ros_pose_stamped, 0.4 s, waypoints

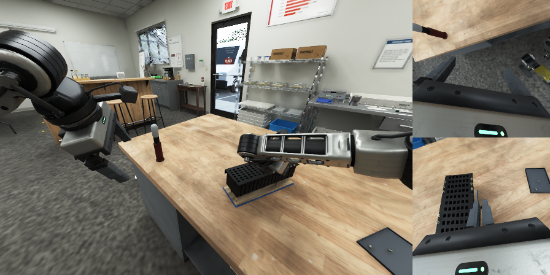R 577 -149 154, 47 -64 -61, -75 -66 12, 6. L 347 281 289, 42 0 -91, -78 -51 -36, 108. Base. Camera 129 22 476, 87 22 -45, 24 -97 0
right_pose: {position: {x: 0.5769, y: -0.1487, z: 0.1541}, orientation: {x: 0.827, y: -0.345, z: 0.380, w: 0.230}}
right_gripper: {position: 0.0061}
left_pose: {position: {x: 0.3472, y: 0.2809, z: 0.2894}, orientation: {x: -0.849, y: 0.483, z: -0.188, w: 0.105}}
left_gripper: {position: 0.1080}
base: {forward: 0.0000, left: 0.0000, turn_left: 0.000}

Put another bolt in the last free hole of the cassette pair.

right_pose: {position: {x: 0.5865, y: -0.1127, z: 0.1392}, orientation: {x: 0.766, y: -0.382, z: 0.461, w: 0.234}}
right_gripper: {position: 0.0004}
left_pose: {position: {x: 0.3471, y: 0.2808, z: 0.2893}, orientation: {x: -0.849, y: 0.483, z: -0.188, w: 0.105}}
